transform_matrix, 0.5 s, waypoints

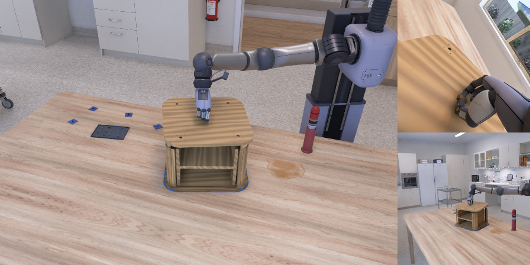R 267 -690 219, -17 2 -98, 98 -10 -18, 0, tips 14 32 91, 16 46 92, 5 38 53, -9 36 47. Base. Camera 1371 -843 912, -82 10 -56, 11 99 1
matrix: 0.107 0.979 -0.174 0.267 0.994 -0.105 0.022 -0.690 0.003 -0.175 -0.984 0.219; gripper: 0.000; thumb: 0.014 0.032 0.091; index: 0.016 0.046 0.092; middle: 0.005 0.038 0.053; ring: -0.009 0.036 0.047
base: 0.000 0.000 0.000

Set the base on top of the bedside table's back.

matrix: 0.078 0.997 0.001 0.263 0.997 -0.078 0.025 -0.689 0.025 -0.001 -1.000 0.217; thumb: 0.017 0.052 0.074; index: 0.019 0.031 0.081; middle: 0.005 0.038 0.052
